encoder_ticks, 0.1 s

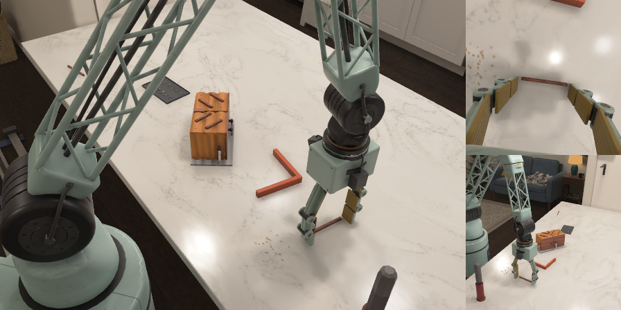R joints 56 32 133 1 15 76, 335 -460 23, 1 0 -100, 72 -69 1, 110. Torso joints 11. Base. Camera -384 -426 822, 73 20 -65, 26 -97 0
2691,2417,3556,2060,2218,2914,110,11,0,0,2048

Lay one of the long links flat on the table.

2691,2417,3555,2060,2219,2920,95,11,0,0,2048
